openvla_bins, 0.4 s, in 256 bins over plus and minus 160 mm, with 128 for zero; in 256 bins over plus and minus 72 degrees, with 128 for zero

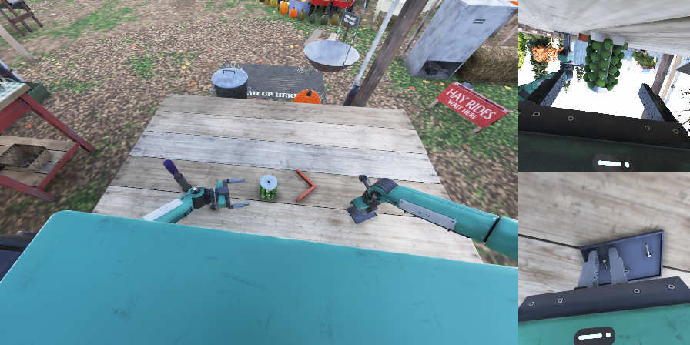R 452 173 806, -1 53 85, 95 -25 16, 17. L -65 88 793, 96 -10 27, -23 -82 52, 110. Base. Camera 792, 0 -53 -85

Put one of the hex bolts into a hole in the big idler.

128 128 128 128 128 128 0 128 128 128 128 128 128 255 128 128 128
